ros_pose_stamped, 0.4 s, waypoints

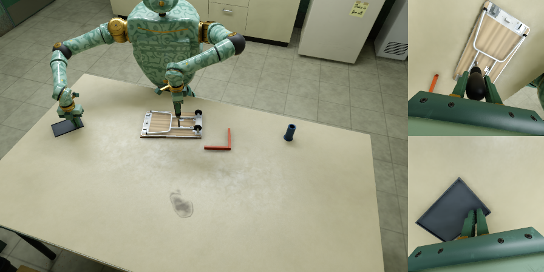R 493 -450 775, 1 0 -100, -8 100 0, 6. L 498 91 919, 0 -2 -100, -97 -25 1, 34. Base. Camera 1473 246 1854, -65 -2 -76, -3 100 1
right_pose: {position: {x: 0.4929, y: -0.4502, z: 0.7751}, orientation: {x: -0.043, y: 0.999, z: 0.001, w: 0.003}}
right_gripper: {position: 0.0060}
left_pose: {position: {x: 0.4983, y: 0.0915, z: 0.9190}, orientation: {x: 0.790, y: -0.613, z: 0.007, w: 0.009}}
left_gripper: {position: 0.0341}
base: {forward: 0.0000, left: 0.0000, turn_left: 0.000}

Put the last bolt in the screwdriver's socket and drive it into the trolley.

right_pose: {position: {x: 0.4930, y: -0.4502, z: 0.7749}, orientation: {x: -0.043, y: 0.999, z: 0.000, w: 0.004}}
left_pose: {position: {x: 0.4978, y: 0.0896, z: 0.9198}, orientation: {x: 0.790, y: -0.613, z: 0.008, w: 0.009}}
left_gripper: {position: 0.0242}
base: {forward: -0.0001, left: -0.0003, turn_left: 0.000}
